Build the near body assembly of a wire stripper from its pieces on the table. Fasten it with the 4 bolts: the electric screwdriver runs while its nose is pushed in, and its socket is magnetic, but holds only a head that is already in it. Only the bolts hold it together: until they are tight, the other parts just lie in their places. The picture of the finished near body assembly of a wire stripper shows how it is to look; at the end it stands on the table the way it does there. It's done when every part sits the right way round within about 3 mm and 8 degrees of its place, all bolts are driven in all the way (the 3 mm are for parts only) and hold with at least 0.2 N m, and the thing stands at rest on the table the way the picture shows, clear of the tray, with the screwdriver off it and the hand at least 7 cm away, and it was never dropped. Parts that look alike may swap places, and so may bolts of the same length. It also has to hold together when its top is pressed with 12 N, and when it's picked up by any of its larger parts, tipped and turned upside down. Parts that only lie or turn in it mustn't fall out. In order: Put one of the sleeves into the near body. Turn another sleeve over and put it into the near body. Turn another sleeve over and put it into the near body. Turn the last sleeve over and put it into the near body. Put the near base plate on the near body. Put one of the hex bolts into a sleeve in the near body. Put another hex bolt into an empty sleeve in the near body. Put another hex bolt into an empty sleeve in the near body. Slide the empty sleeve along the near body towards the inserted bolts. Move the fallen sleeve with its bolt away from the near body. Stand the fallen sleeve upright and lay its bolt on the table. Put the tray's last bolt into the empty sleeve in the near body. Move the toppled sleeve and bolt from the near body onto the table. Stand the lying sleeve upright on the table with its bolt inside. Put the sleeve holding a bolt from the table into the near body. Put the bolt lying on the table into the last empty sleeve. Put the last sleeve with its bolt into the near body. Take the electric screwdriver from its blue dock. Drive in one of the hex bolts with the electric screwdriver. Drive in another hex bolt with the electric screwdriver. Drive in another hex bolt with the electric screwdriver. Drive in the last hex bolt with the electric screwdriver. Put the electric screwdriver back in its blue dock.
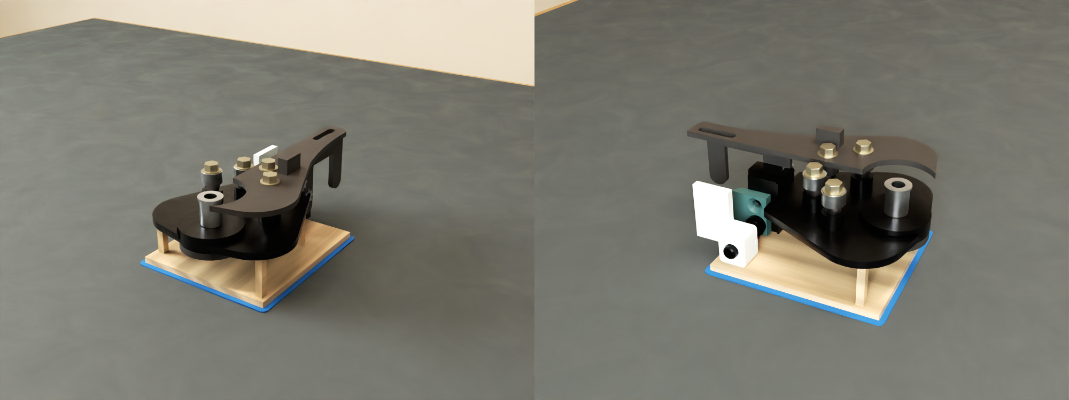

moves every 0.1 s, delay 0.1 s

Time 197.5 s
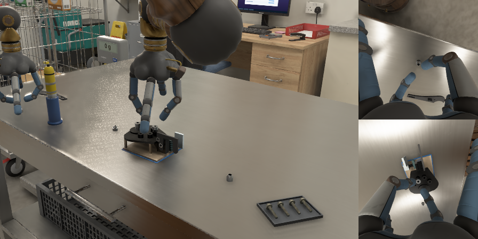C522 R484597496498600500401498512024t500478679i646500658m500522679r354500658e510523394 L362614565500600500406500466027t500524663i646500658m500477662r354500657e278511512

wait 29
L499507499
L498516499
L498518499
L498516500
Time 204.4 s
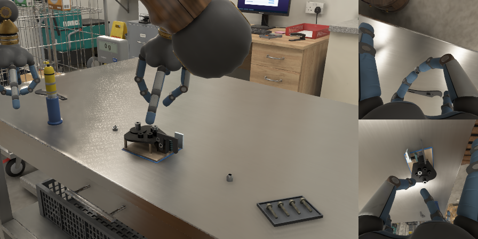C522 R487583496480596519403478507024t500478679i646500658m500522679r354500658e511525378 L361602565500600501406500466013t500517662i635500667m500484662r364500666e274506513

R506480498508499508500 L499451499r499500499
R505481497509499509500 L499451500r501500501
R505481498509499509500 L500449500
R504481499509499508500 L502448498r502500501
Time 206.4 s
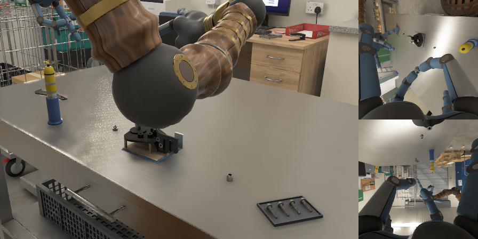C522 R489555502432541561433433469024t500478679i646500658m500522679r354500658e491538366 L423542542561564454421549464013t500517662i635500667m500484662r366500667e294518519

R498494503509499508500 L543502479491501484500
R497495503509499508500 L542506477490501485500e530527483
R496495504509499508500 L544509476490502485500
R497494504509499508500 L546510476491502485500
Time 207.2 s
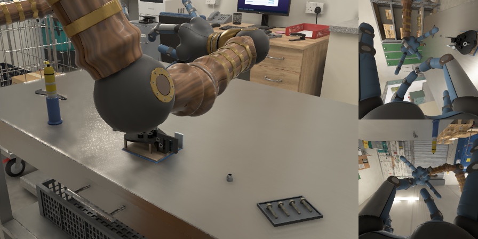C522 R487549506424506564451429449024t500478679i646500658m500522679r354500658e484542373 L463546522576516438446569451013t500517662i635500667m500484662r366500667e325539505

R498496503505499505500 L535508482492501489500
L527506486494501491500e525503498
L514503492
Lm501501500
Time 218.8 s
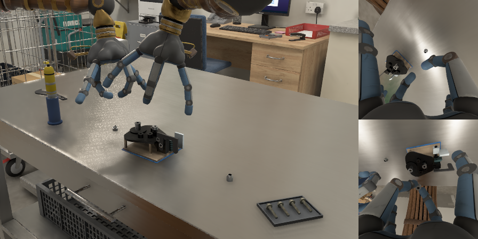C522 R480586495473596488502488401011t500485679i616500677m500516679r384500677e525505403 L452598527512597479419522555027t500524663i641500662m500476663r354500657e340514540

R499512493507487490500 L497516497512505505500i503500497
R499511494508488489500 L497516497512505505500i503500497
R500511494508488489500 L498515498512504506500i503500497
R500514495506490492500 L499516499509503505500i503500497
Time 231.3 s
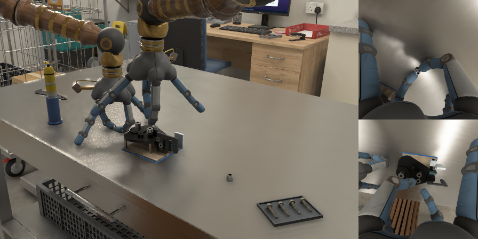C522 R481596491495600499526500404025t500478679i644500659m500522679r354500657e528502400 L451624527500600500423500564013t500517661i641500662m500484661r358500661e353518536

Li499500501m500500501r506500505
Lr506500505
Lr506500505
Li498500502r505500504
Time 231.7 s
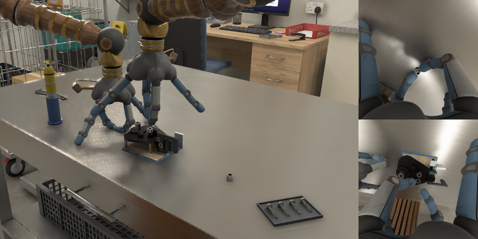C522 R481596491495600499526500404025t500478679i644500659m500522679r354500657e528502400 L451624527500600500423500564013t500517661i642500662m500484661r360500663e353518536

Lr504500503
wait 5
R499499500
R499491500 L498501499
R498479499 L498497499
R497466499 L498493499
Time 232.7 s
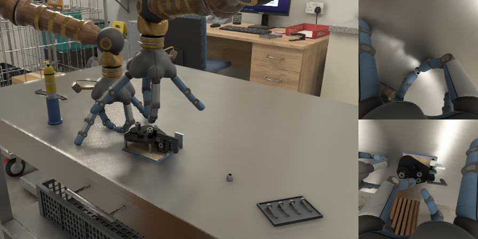C522 R481592491495600499526500404025t500478679i644500659m500522679r354500657e529500400 L451623527500600500423500564014t500517662i641500662m500483662r361500663e353518536

R497455499 L499489499t500499500m500501499r504500503
R499449500 L499482499499500500500r503500502
R500448500 L498476500498500499500
R500454501 L498470503495498498500
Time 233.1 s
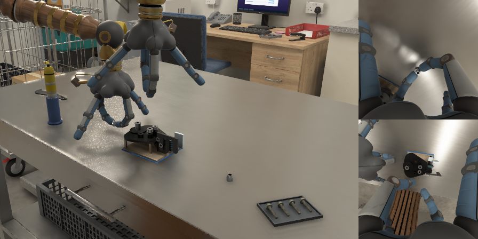C522 R481571491495600500526501404025t500478679i644500659m500522679r354500657e534492400 L450616527501600499423501564014t500517662i640500663m500483662r365500667e350516538

R501463502499501502500 L499466505491496496500e485491509
R501473503498504506500 L498465507489495495500
R503480504498509511500 L497466507488495494500
R503484504497511514500 L497466507488495494500
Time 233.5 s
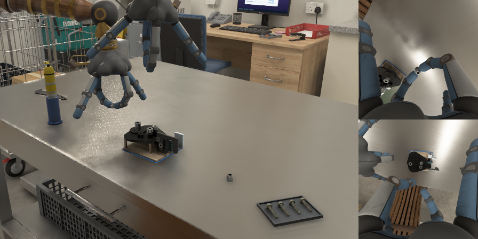C522 R481558493487599498520501402025t500478679i644500659m500522679r354500657e536488399 L450601529509598485420516558014t500517662i640500663m500483662r366500667e341513541

R504484504497511515500 L497466506487495494500t500499499
R504485504497511515500 L498467505487495494500
R504486504497512514500 L498467505488495494500e486497500
R503486504498512514500 L498466504488495494500
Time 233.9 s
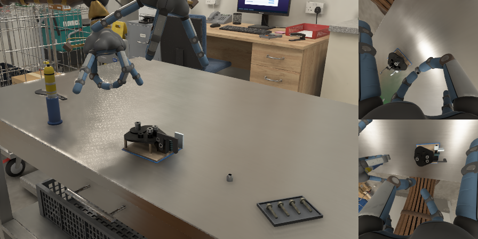C522 R482552495465594498502498400025t500478679i644500659m500522679r354500657e534492396 L450586531520593469418533547014t500517662i640500663m500483662r366500667e332512540

R503486504498511515500 L497466504487495494500
R503487504497511515500 L498467503487495494500m501501500
R502489505497512514500 L500468502488495494500
R500491506498512514500 L502470502488496494500
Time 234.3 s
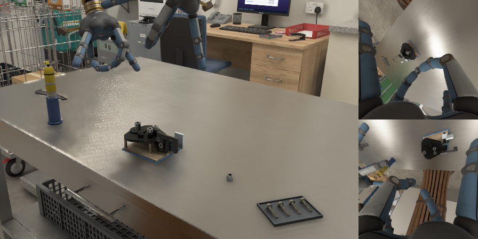C522 R483546497445584502485492401025t500478679i644500659m500522679r354500657e532497392 L449571532531584455419548533014t500517662i640500663m500483662r366500667e326513538

R499491506498511514500 L504473501489496495500e499501499
R499492507498511514500 L504479500490496495500m499502499
R499495507497511515500 L504486499490496495500
R498497507497512515500 L503491498489496495500
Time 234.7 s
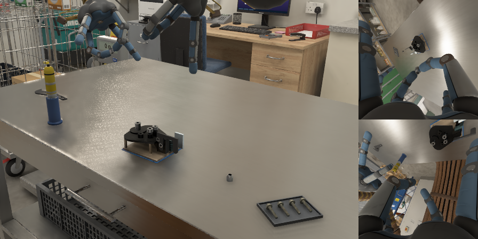C522 R482542501429570509471483406025t500478679i644500659m500522679r354500657e528504390 L452562533541573445421559520013t500517662i640500663m500483662r366500667e324515536

R497499506498512514500e489516495 L502493498488495494500
R497501507498511514500 L501493499488495493500
R496502508498511514500 L502492499488495494500
R495502509498512515500 L503492498488495494500
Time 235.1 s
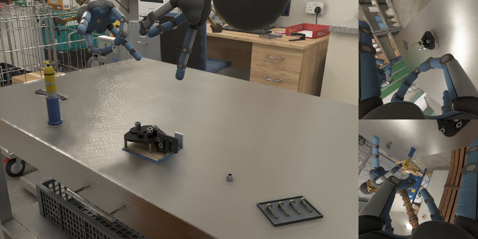C522 R480542505418554520460472413025t500478679i644500659m500522679r354500657e523511387 L453558532551558436426568503013t500517662i640500663m500484662r366500667e323521530

R495502509498512515500 L503493498488495494500
R494504509498512514500 L503494498488495494500e502513487
R494505509497511514500 L504495498488495494500
R493506509498511514500e481519496 L504494498488495494500m501501500
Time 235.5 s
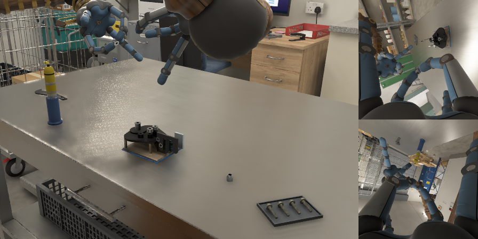C522 R478543510413536533453458422025t500478679i644500659m500522679r354500657e514521385 L455555532561541432433573484013t500517662i640500663m500484662r366500667e324527524

R492506509498512514500 L505494497488495494500
R493507508497512514500 L505494497488494494500
R493506508498512515500 L504494497488494494500m500502499
R493506509498512514500 L505494496488495494500e506511485
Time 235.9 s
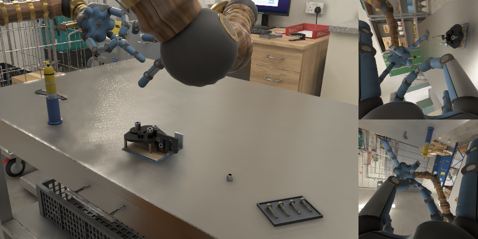C522 R475545515414519548451445433025t500478679i644500659m500522679r354500657e503531382 L458552531569522432442574466013t500517662i640500663m500483663r366500667e326533515

R492505510498512514500 L506495495488495494500
R492505510498511514500e473517497 L505495496489495494500t500499500
R492506510498511514500 L505494496489495493500
R495505507498509510500 L503496497491496495500
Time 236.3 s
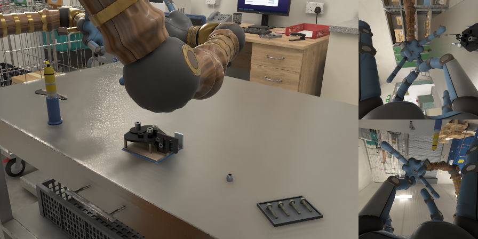C522 R472548520421503561454432444025t500478679i644500659m500522679r354500657e491539379 L461549530576504435453572449013t500517662i640500663m500484662r366500667e328539507

R497502502499504505500 L501499497
hold
hold
hold
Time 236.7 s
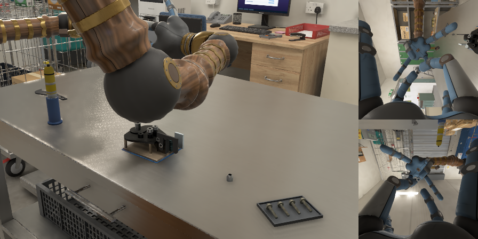C522 R471548521423500564455429446025t500478679i644500659m500522679r354500657e487541379 L461548530577500436455571446013t500517662i640500663m500484662r366500667e329540505

hold
hold
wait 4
R498499500
R493499504
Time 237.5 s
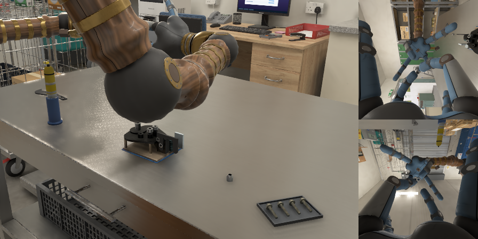C522 R471548521423500564455429446025t500478679i644500659m500522679r354500657e487541379 L461548530577500436455571446013t500517662i640500663m500484662r366500667e329540505

R488499508
R485499509
R486499509501500500500e501500507
R488500508
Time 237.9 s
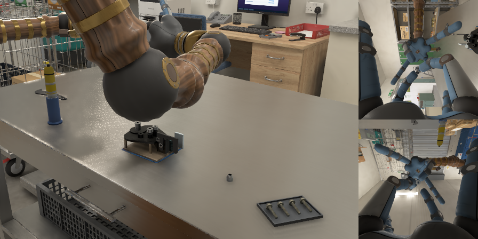C522 R466548525423500564455430445025t500478679i644500659m500522679r354500657e487541382 L461549530577500436455571446013t500517662i640500663m500484662r366500667e329540505

R491500507
R492500505
R493499504 Lm499502498
R496499502
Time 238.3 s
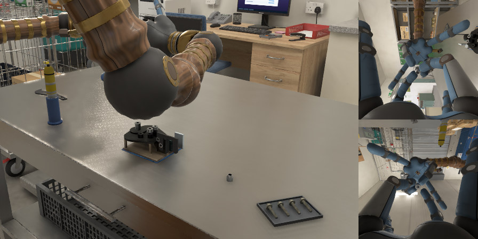C522 R462548528423500564455430445025t500478679i644500659m500522679r354500657e486541384 L461548530577500436455571446013t500517662i640500663m500484662r366500667e329540505

hold
Lm500501499
Lt500498499
hold
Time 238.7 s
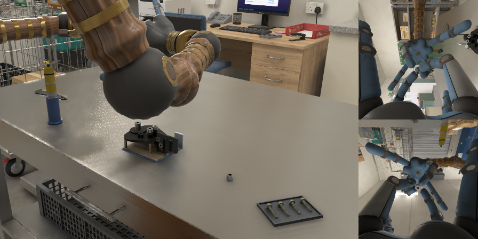C522 R462548529423500564455430445025t500478679i644500659m500522679r354500657e486541384 L461548530577500436455571446013t500517662i640500663m499484662r366500667e329540505

hold
hold
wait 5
R499499499t500505500m500495500
Rt500506500m500494500
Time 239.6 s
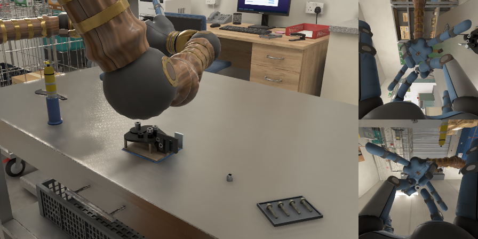C522 R462548529423500564455430445025t500478679i644500659m500522679r354500657e486541384 L461548530577500436455571446013t500516662i640500663m499484662r366500667e329540505

Rt500506499m500494499
Rt500506499m500493499 Lm501502499
Rt500501500m500494500
Rt500502499m500497498 Lm501502500
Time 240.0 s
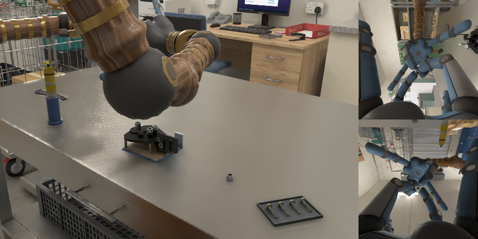C522 R462548529423500564455430445013t500484679i644500659m500517680r354500657e486542384 L461548530577500436455571446013t500516662i640500663m500484662r366500667e329540505

Rt500505497i499500501m500492495r504500504
Rt500508495i494500505m500491493r507500506
Rt500507496i491500508m500492495r507500506
Rt500507496i491500507m500491495r508500506 Lm500502498
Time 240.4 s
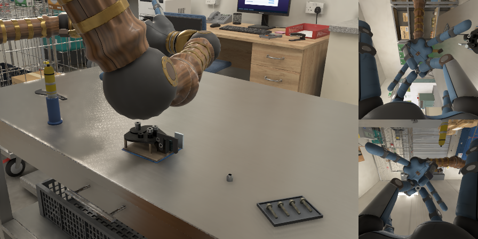C522 R462548529423500564455430445011t500485679i641500662m500516678r358500661e486542384 L461548530577500436455571446013t500516662i640500663m500483663r366500667e329540505

Ri492500506r508500506 Lm500503498
Ri494500504r508500506
Ri497500502r508500505
Rr508500505
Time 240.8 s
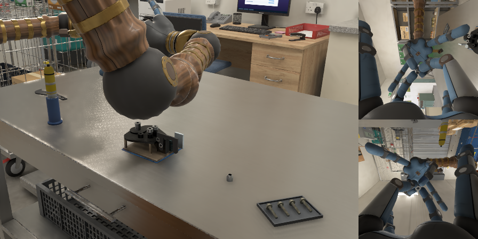C522 R462548529423500564455430445011t500485679i628500671m500516678r367500668e486542384 L461548530577500436455571446012t500516662i640500663m500484662r366500667e329540505

Rm499491496r508500505
Rr508500505
hold
Rt500506497r503500502 Lm500502499
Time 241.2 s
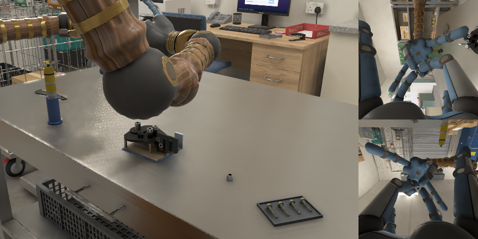C522 R462548529423500564455430445011t500485678i627500673m500516679r377500674e486542384 L461548530577500436455571446012t500516662i640500663m500484662r366500667e329540505

Rr501500500 Lt500499500m500501500
Rm500490495 Lt500501500m500499500
Lt500502500m500499500
Rr502500501 Lt500503500m500498500
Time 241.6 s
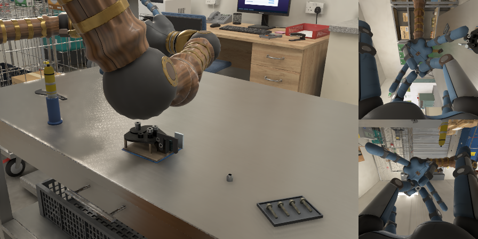C522 R462548529423500564455430445011t500485679i627500673m500516679r379500675e486542384 L461548530577500436455571446014t500517663i640500663m500483663r366500667e329540505

Rr503500501 Lt500503500m500497500
Lt500505500i501500499m500494500r498500499
Rr503500501 Lt500505500i504500497m500494500r493500495
Rr502500501 Lt500504500i505500496r492500493
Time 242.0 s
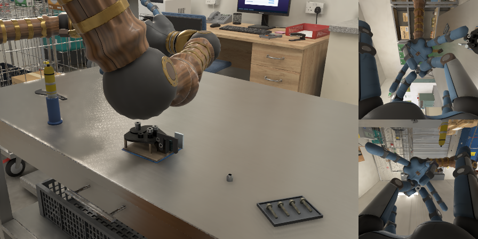C522 R462548529423500564455430445011t500485679i627500673m500516679r382500676e486542384 L461548530577500436455571446022t500521663i640500663m500479663r364500666e329540505

Li505500496r493500494
Lt500501500r495500495
Rr501500500 Li502500498r496500497
hold
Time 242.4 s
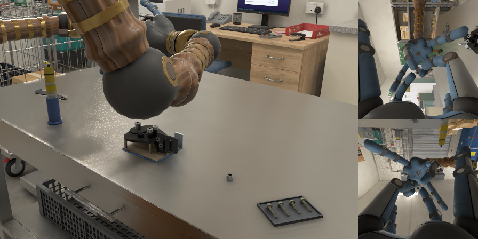C522 R462548529423500564455430445011t500485679i627500673m500516679r384500677e486542384 L461548530577500436455571446029t500524663i644500659m500476663r356500659e329540505

Li502500498r499500499
L499499499i503500497
L496498502
L491498505
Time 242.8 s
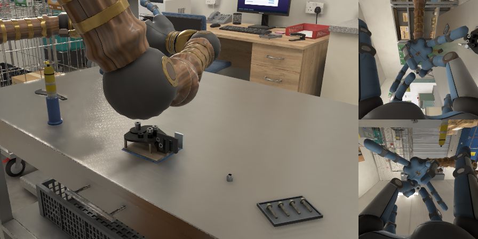C522 R462548529423500564455430445011t500485679i627500673m500516679r385500677e486542384 L461548530577500436455571446029t500524663i643500660m500476663r358500661e329540505

L483499512r497500497e493495506
L477499517r497500497
Rm499491495 L474499521i504500496r497500497
L476500520r497500497e493493511
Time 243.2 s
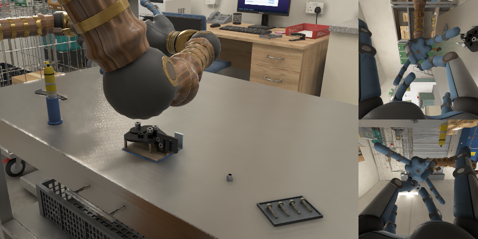C522 R462548529423500564455430445011t500485679i627500673m500516679r385500677e486541384 L453548536577500436455571446029t500524663i643500660m500476663r360500663e325538507

L486500512r494500494
L496500502
hold
Rm501491495
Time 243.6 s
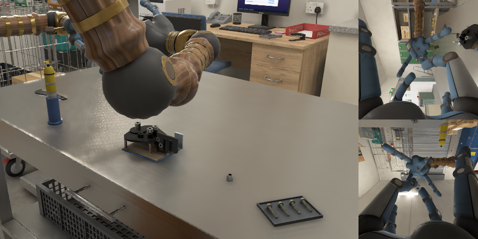C522 R462548529423500564455430445011t500485679i627500673m499515679r385500677e486541384 L448549541577500436455571446029t500524663i643500660m500476663r360500663e324537509

hold
hold
Rm500491495 L499499499
hold
